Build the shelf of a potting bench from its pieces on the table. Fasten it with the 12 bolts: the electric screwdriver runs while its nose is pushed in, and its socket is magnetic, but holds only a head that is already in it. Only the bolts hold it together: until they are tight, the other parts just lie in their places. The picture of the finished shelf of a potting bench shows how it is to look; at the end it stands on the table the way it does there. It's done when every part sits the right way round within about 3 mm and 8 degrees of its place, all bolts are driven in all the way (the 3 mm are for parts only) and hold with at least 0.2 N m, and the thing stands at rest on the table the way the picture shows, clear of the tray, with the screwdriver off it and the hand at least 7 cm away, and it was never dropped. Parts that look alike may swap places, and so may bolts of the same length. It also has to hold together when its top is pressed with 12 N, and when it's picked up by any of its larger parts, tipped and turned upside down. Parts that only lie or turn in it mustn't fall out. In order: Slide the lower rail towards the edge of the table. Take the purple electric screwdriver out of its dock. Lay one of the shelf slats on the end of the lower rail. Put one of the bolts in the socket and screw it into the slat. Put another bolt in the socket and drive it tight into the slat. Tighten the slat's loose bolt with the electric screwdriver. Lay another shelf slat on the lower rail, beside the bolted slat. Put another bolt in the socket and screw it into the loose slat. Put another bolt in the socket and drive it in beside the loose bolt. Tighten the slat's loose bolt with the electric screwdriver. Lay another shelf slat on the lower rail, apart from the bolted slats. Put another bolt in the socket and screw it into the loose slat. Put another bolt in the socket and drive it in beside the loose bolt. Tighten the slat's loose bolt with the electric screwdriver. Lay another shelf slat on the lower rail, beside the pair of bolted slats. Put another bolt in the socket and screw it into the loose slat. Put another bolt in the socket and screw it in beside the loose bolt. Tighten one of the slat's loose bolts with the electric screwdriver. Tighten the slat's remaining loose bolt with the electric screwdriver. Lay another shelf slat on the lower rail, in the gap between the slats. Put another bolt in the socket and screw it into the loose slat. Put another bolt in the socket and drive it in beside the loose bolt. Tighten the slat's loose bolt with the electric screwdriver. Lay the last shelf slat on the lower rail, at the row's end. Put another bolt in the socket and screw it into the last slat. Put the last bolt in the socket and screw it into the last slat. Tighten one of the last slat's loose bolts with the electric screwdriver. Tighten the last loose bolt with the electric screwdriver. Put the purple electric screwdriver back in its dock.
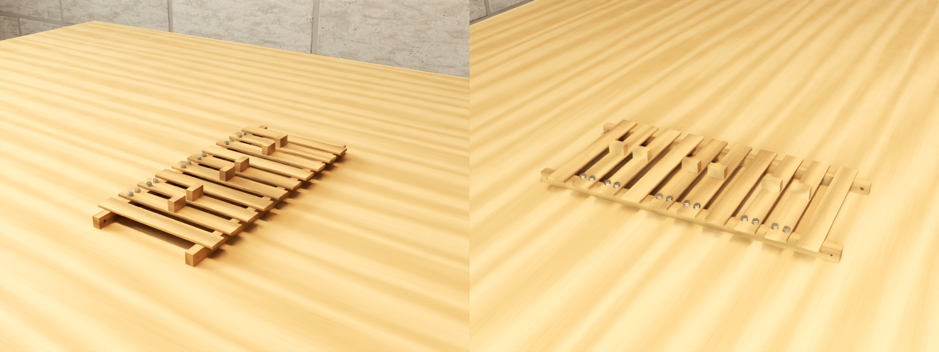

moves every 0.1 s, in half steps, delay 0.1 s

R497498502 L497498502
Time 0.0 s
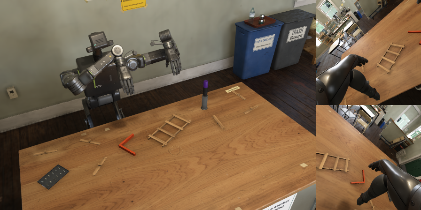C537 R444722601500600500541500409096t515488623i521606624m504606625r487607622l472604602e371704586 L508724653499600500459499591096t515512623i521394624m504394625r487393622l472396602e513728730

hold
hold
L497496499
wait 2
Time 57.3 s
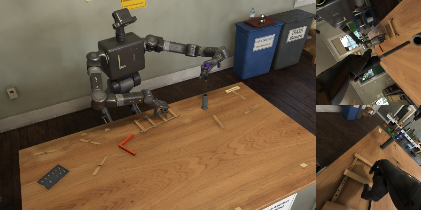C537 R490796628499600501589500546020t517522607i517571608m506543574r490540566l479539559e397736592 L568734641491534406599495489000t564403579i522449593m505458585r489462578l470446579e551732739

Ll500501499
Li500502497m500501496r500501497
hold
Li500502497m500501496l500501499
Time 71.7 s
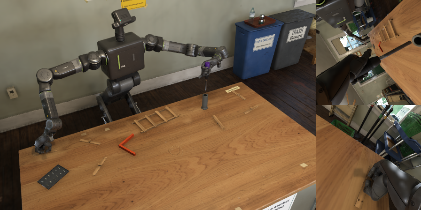C537 R308806554500600500403500476000t517536607i518556608m507544574r490540566l478539559e314711621 L568734641492534407599494489000t563403579i521460587m505468576r490470569l471453576e551732739

Rt501501498i501496498m500500497r500500497l501500497
hold
Rt500503499m500500497r500500497
R500492500m500500497r500500497l500500498
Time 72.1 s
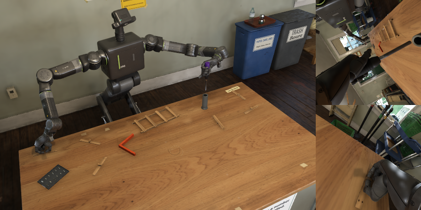C537 R308806554500600500403500476000t518535606i519555607m507544571r490540563l479539557e314711621 L568734641492534407599494489000t563403579i521460587m505468576r490470569l471453576e551732739

R498484501m500500497
R498466501i500497499m500500497r500501498l500501498
R500454500r500501498
R500450500m500500498l500501499
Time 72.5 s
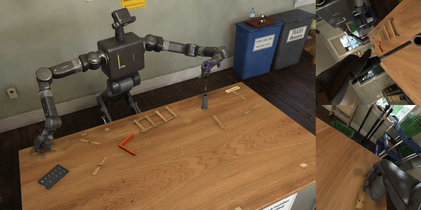C537 R308802554500600500403500476000t518536606i519555608m507544568r490540560l479540555e313710622 L568734641492534407599494489000t563403579i521460587m505468576r490470569l471453576e551732739

R501458502r500501499
R499472503
hold
R500496500
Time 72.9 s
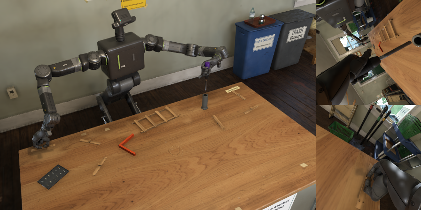C537 R308795555500600500403500476000t518536606i519555608m507544566r490541559l479541554e311707625 L568734641492534406599494489000t563403579i521460587m505468576r490470569l471453576e551732739

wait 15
R500498500
hold
hold
hold
hold
hold
hold
hold
hold
hold
hold
hold
hold
hold
hold
R505498501500498500500
R518498508500494500500
R538496517503490498500
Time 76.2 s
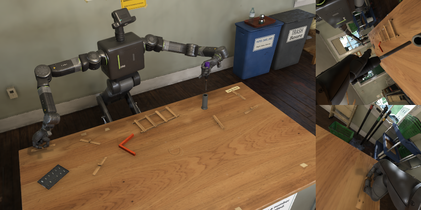C537 R308795554500600500403500475000t518536606i519555608m507544566r490542559l479541554e311707625 L568734641492534407599494489000t563403579i521460587m505468576r490470569l471453576e551732739

R566496526506482499500
R589498534508476498500
R602500540510474497500
R606500543509474495500
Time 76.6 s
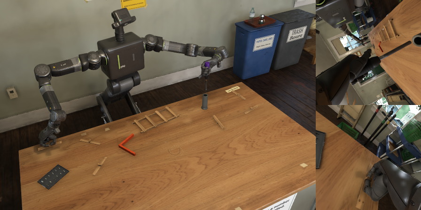C537 R320795559501600503406502465000t518536606i519555608m507544566r490542559l479541554e310706626 L568734641492534407599494489000t563403579i521460587m505468576r490470569l471453576e551732739

R604500544509472495500 Lm500499495
R603498546509472495500
R602496547510472497500
R602494545507472496500 Li500501496r499499496
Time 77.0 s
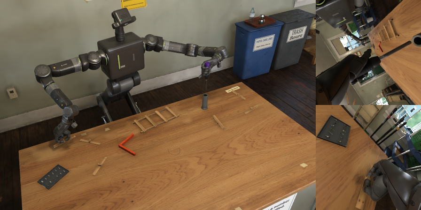C537 R340795568503600509415507448000t518536606i519555608m507544566r490542559l479541554e311707625 L568734641492534407599494489000t563403579i521460587m505468576r490470569l471453576e551732739

R601494543507472496500
R601494543505472497500 Ll500501499
R600494544505470497500
R598496545505470497500 Lm500499495
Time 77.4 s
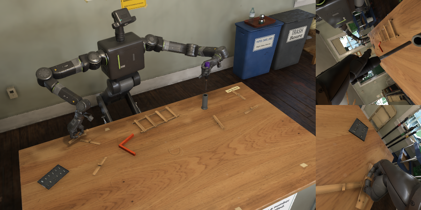C537 R360794577502599514426511433000t518536606i519555608m507544566r490542559l479541554e314710620 L568734641492534407599494489000t563403579i521460586m505468576r489471569l471454576e551732739

R600496544505470497500e538526457 Ll500501498
R599496539503472498500 Lr500499496
R600496537502472496500 Li500501495m500499495
R602500540502470496500e563534445
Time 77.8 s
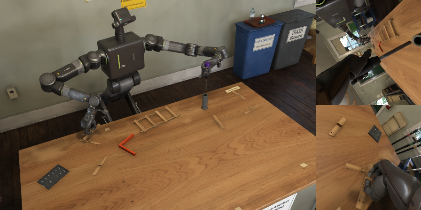C537 R380793586500599517441514420000t518536606i519555608m507544566r490542559l479541554e321716612 L568734641492534406599494489000t563403579i521460586m505468576r489471568l471454576e551731739

R605500541502470496500
R607498542501470497500 Lm500499495
R605496545501472497500i501497498
R601496550501472497500
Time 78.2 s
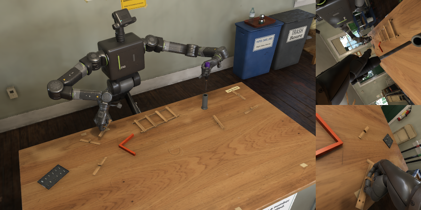C537 R400793594499598518459516410000t518536606i519555608m507544566r490542559l479541554e335723601 L568735641492535407599495489000t563403579i521461586m505468575r490471568l471454575e552733739

R601496550501470497500
R602498547498470497500 Lm500499495
R605498545498470497500e611528472
R604498544498472497500
